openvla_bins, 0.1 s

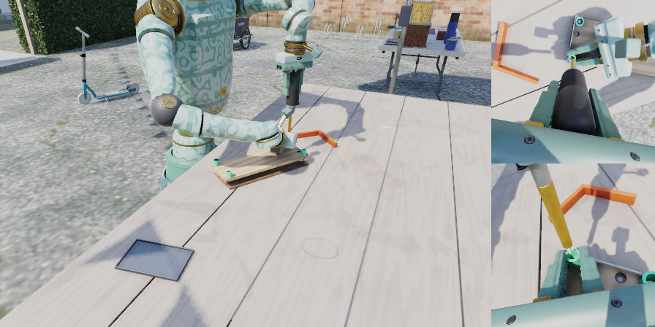R 148 -77 1228, 41 4 91, 89 22 -41, 17. L 150 -236 1146, -1 88 48, -88 23 -43, 36. Base. Camera 577, 0 -88 -48

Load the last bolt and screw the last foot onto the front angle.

128 128 128 128 128 128 19 128 130 130 128 128 128 58 128 128 128
